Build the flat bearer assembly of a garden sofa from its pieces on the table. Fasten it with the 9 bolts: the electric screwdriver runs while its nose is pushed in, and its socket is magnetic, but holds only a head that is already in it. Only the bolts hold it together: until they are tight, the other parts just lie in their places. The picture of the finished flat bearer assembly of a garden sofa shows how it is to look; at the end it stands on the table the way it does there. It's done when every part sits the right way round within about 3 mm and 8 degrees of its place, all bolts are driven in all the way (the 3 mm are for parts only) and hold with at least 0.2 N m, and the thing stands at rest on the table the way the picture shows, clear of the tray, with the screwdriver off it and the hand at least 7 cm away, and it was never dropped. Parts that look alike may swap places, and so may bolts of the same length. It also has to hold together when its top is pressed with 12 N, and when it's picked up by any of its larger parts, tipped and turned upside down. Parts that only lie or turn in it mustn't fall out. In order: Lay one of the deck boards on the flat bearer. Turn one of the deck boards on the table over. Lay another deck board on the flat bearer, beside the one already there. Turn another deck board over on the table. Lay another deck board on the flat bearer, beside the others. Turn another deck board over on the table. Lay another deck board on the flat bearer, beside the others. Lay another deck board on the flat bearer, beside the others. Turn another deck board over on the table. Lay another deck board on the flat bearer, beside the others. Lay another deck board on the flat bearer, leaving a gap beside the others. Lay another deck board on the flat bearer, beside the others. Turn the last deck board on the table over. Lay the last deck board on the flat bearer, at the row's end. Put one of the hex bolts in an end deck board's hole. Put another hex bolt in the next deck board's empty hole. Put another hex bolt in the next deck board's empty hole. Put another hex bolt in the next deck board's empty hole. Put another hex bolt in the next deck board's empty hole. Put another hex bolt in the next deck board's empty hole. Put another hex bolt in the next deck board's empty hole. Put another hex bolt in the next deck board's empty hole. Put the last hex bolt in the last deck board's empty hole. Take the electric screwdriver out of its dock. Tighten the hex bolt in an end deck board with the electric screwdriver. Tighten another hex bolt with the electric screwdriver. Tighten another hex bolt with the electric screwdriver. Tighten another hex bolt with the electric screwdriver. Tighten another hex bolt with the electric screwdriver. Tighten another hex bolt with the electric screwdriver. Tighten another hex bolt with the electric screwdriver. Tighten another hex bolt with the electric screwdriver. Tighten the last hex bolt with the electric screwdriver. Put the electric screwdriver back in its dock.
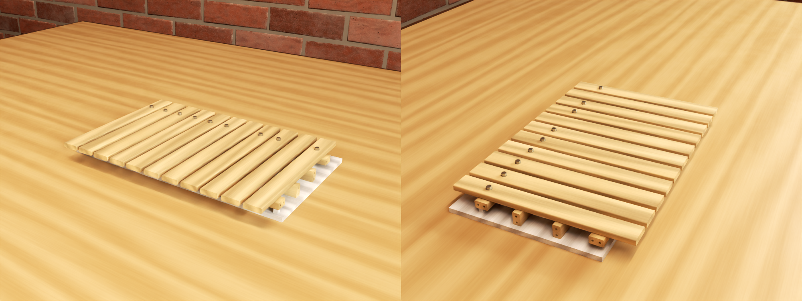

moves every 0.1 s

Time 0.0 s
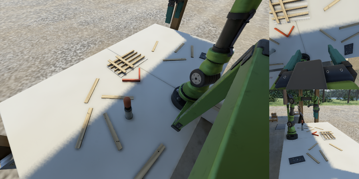C554 R559552418501600501566499575094e581503344

hold
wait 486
R497502497
R493506493500498500494
R485512486500496500500
R478518478500495500490
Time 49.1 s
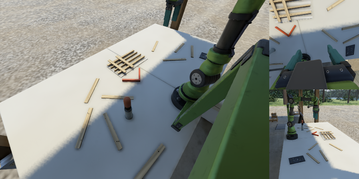C554 R555556414501600501564499577084e581503342

R473522472500494500500
R469524469500492500495
R467525468500492500500
R468526468500492500495
R468526469500492500500
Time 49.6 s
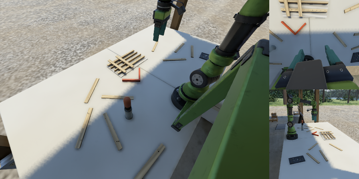C554 R538569397501600501552498585074e582502335

R467526469500493501496
R467526468499493501500
R467526468499492500495
R467526468500492500500
R467527468500492500495
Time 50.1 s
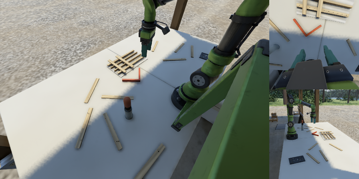C554 R520584380501600501539499592060e580502335

R468527468500492501500
R468526468500492501495
R468525468500493500500
R467525468500493500496
R467525468500492501500
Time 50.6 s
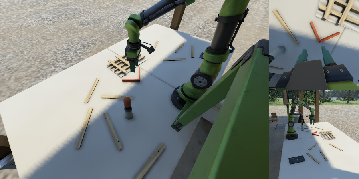C554 R503598363500600501526499597051e570504342

R468525469499492501495
R468524469500492501500
R467524468500492501495
R467525467500492500500
R467525468500492500497
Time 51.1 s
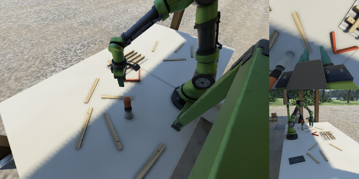C554 R485611345500600501511499599038e552511348

R470525471500493501500
R475525475500494501500
R483520483
R491514491500498500500
R497507497
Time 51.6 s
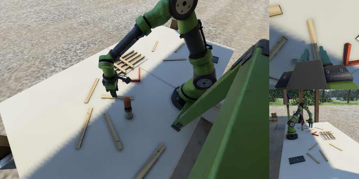C554 R476622335500600501503499600038e538519347

hold
hold
R500500500
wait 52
R500501500500500500503
R501505501
R502510501500500500497
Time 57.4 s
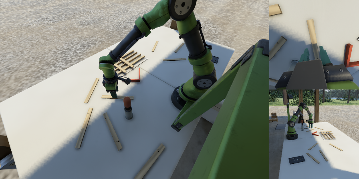C554 R476623336500600501503499600038e538520347

R503515502
R503518502500501500492
R503517501
R503515500
R502510500
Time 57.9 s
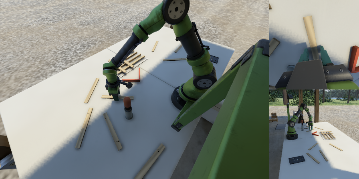C554 R477632336500600501504499600035e534522348

R500505500
hold
R500500500
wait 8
R500500500500500500479
hold
hold
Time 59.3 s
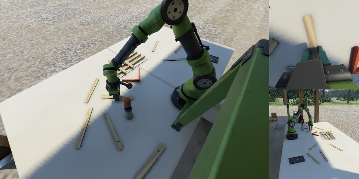C554 R477632336500600501504499600033e534523348

hold
hold
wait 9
R500499500
R500494501
R501488504
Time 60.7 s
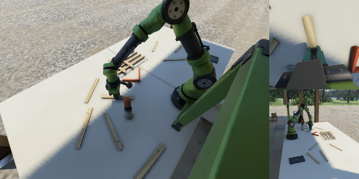C554 R477631336500600501504499600022e534522348

R501482512500502500500
R503479522500504500500
R506481533500506500500e517491514
R510486541500508500500
R512489547500509500500
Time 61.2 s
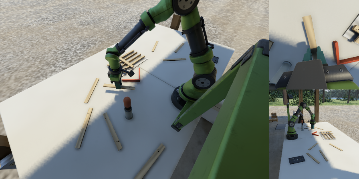C554 R480622352499600501514499599022e542518353

R514490550500509500500
R515491551500509500500
R515492551500509500500
R514493552500509500500
R514494552500509500500
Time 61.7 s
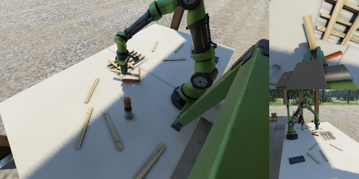C554 R488617380499600500531500595022e550516361

R516495551500509500500
R516496550501509500500
R517497551501509499500
R516498551500509499500
R517499551500509500500
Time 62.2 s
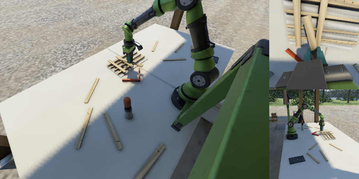C554 R497615407500600500546500589022e553519369

R517500551500509500500
R516501551501509500500
R514502551501509500500
R514504551501509500500
R514506551500509500500
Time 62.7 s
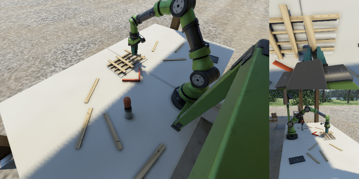C554 R505617435501600501561499580022e554528381

R514508549500508501500
R512510544501507501500
R510512533501506500500
R506513520500504500500
R504511509
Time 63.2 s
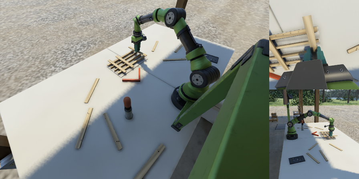C554 R510622452500600500569500573022e553541391

R502507502
R500503500501500500500
hold
hold
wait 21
R501501500
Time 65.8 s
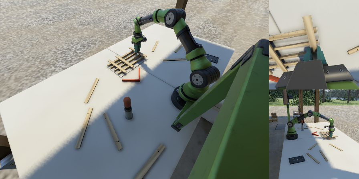C554 R511624452500600501569499573022e553542392

R501503500
R502505501500501500500
R502506501
R501505500
R500503500
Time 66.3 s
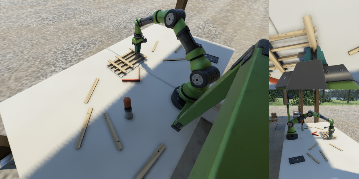C554 R511626453500600501569499572022e553542392

hold
R500500500
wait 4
R500501500
R500502500500500500515
R500502500500500500507
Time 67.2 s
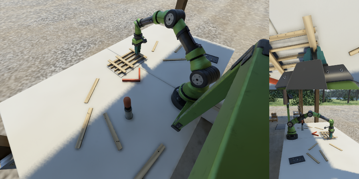C554 R511627453500600501569499572022e553543393

hold
hold
hold
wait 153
R500499500
R500495501
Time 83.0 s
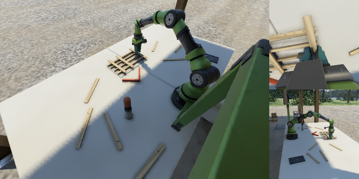C554 R511627453500600501569499572029e553543393

R502491501500502500500
R505487503501505501500
R509485505503508503505
R513485507504512504500
R517488508505515504503e516483495
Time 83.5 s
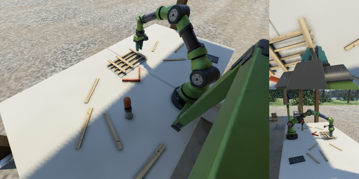C554 R515620455497600505577499563029e557537391

R518491509506517503500
R518493510506517503500
R519495510506517503500
R520496510506517503500
R520496510507517503500
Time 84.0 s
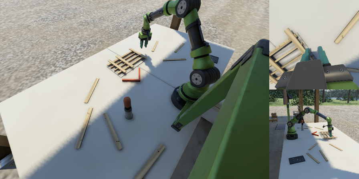C554 R525617460494598517593499536032e562530387

R519496511507516502500
R519497511507516501500
R519498511507517501504
R520500510507517501500
R521501509507517500500
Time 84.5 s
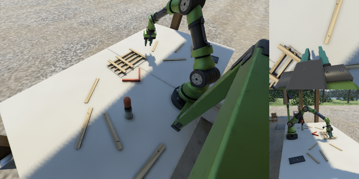C554 R535615466499595531600499506033e563526384

R520502510507516500500
R520502510507516499500
R521504510507517499500
R520505509507516499500
R517508508506514498500
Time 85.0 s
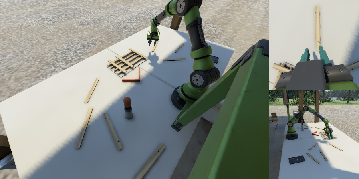C554 R546617471511590542597500476036e559526382

R513510506504510498505
R508510503502506499500
R505507501501503500500
R501504500
R500501500500500499505
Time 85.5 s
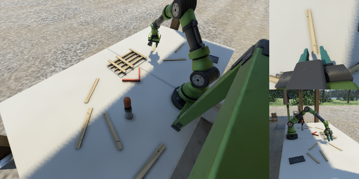C554 R550621472517588544594500465041e555529383

R500500500500500499497
R500500500500500500500
hold
hold
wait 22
R500502500
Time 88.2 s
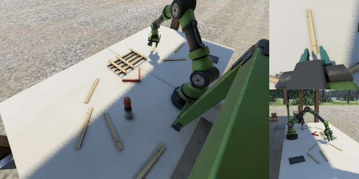C554 R550621472517588544594499465038e555529383

R500506501
R500511502
R500516502
R500519502
R500519501
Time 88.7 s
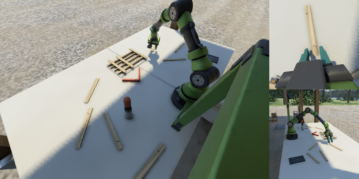C554 R550628473517588544594499465038e554533386

R501515500
R501509500
R500505500
R500502500
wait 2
R500502500500500500462
hold
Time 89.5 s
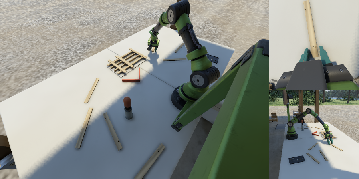C554 R550632473517588545594500465038e553535387

hold
hold
hold
hold
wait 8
R501501500
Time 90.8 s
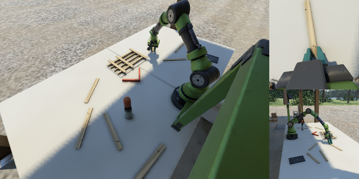C554 R550632473516588545594500465022e553535387

R501497500
R501489499498500500500
R500474498494501502500
R499463496490503504500
R498460494487506506500
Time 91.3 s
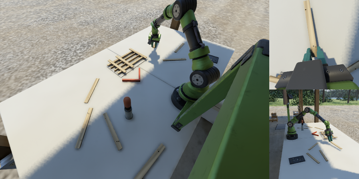C554 R550620472515593535593500462022e558531386

R497462492486507507500
R496466488485508507500
R496470485486510507500
R496474483486511508500
R496476482486510508500
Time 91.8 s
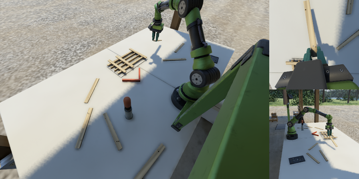C554 R549604465505600508585500447022e563529387

R496477480487510509500
R496477478487511509500
R495478477488511509500
R495480477488510510500
R494482476488510511500
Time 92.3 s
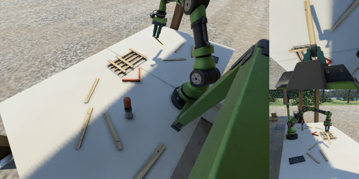C554 R546592453487598486573500431022e568526386

R494483476489511511500
R493484475489511511500
R494485475489510512500
R493487474490510512500
R493488474491511512500
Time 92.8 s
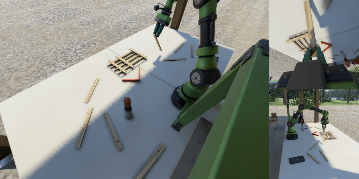C554 R542584439462589473558500418022e574520380

R493489474491511513500
R493491476492510513500
R492493477493510514500
R493494477493510514500
R494496477493510514500
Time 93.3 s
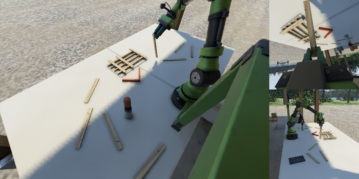C554 R538580426436572472541500409022e579513371

R493498477494510514500
R493501478495511514500
R494503479495511514500
R495505481496510515500
R495507482497510515500
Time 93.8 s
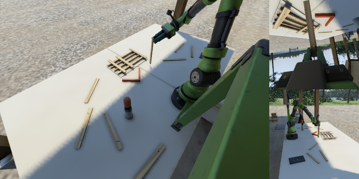C554 R535581415415549481522500402022e582508363

R494511483497510515500
R496513485497509514500e508502505
R503515488498508509500
R513515492500506502500
R525513497501503493500
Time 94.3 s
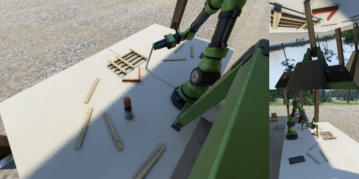C554 R537588408406534493507500400022e586509364

R535513500501501486500
R539515501501500481500
R538516501501500479500
R536517502501500479500
R534518503501500479500
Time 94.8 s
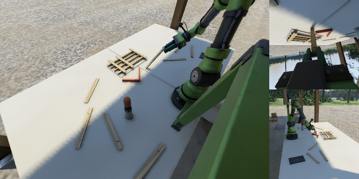C554 R557595409422562495506500400022e587506358

R532519502501500480500
R530520501501500480500
R527522501501500480500
R524523502500500480500
R522525502500500480500
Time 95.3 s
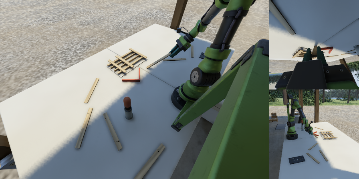C554 R572607410448586496506499400022e586506357

R520526502501500480500
R517527502502500481500
R514528502501500481500
R512530501501500481500
R510532501501500482500
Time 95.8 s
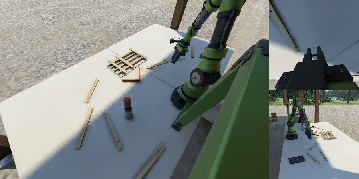C554 R580622412480598499506500400022e582507361

R507531500501500483500
R504528500501500485500
R502520500501500489500
R501513500501500493500
R501506500
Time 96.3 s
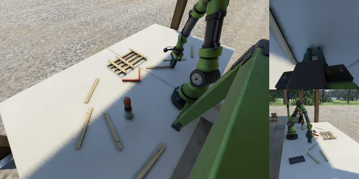C554 R581633412500600500506500400022e574512368

R500502499
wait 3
R500500500500500500515
R500500500500500500510
hold
hold
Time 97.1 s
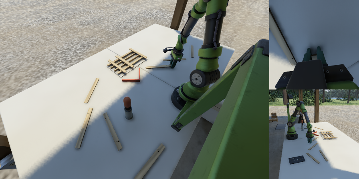C554 R581633411501600501506501400025e573512368

hold
hold
hold
R498497500
R495493499
R488489498500500500505
